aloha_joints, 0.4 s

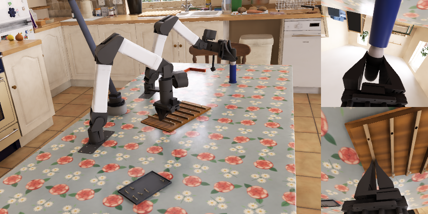R joints 38 13 111 56 90 60, 271 -89 790, 0 0 -100, 39 92 0, 5. L joints -43 19 114 -26 37 -13, 505 542 901, 97 -19 -17, 19 98 0, 36. Camera 767 -1321 1389, -34 86 -38, 94 34 -7
[-0.758, 0.323, 1.991, -0.458, 0.641, -0.229, 0.48, 0.656, 0.232, 1.932, 0.978, 1.570, 1.054, 0.07]

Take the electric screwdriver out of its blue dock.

[-0.758, 0.323, 1.991, -0.458, 0.641, -0.229, 0.45, 0.619, 0.207, 1.867, 1.064, 1.570, 1.012, 0.03]
